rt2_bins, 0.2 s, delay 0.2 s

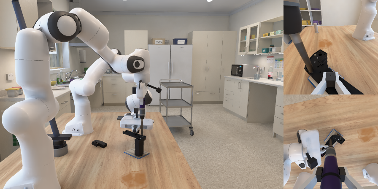R 479 -5 299, 0 0 -100, -17 -98 0, 30. L 439 28 122, -17 -95 -27, -98 17 2, 0. Camera 425 -1118 524, 5 99 -16, 100 -5 0

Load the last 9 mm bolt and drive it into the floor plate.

0 128 128 128 128 128 128 254 128 128 128 128 128 128 242
